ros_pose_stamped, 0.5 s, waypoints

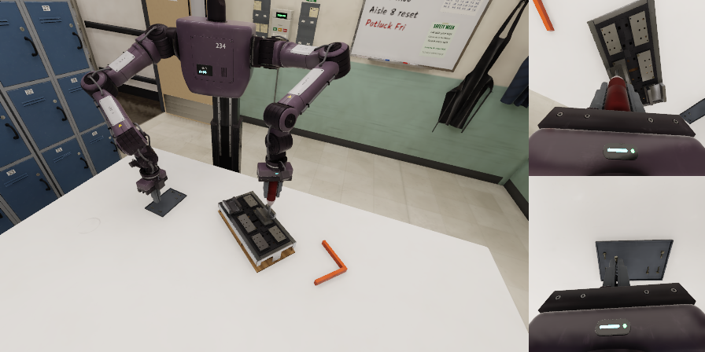R 452 -171 41, 0 0 -100, -96 29 0, 2. L 502 290 191, 1 0 -100, 24 -97 0, 33. Base. Camera 1137 272 753, -79 -2 -61, -9 99 9
right_pose: {position: {x: 0.4519, y: -0.1714, z: 0.0406}, orientation: {x: -0.597, y: 0.802, z: -0.001, w: 0.001}}
right_gripper: {position: 0.0017}
left_pose: {position: {x: 0.5022, y: 0.2903, z: 0.1913}, orientation: {x: -0.992, y: -0.122, z: -0.008, w: 0.001}}
left_gripper: {position: 0.0330}
base: {forward: 0.0000, left: 0.0000, turn_left: 0.000}

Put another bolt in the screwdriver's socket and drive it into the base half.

right_pose: {position: {x: 0.4521, y: -0.1713, z: 0.0406}, orientation: {x: -0.597, y: 0.802, z: -0.001, w: 0.001}}
right_gripper: {position: 0.0000}
left_pose: {position: {x: 0.5007, y: 0.2909, z: 0.1876}, orientation: {x: -0.993, y: -0.122, z: -0.003, w: 0.001}}
left_gripper: {position: 0.0234}
base: {forward: -0.0001, left: -0.0002, turn_left: 0.000}
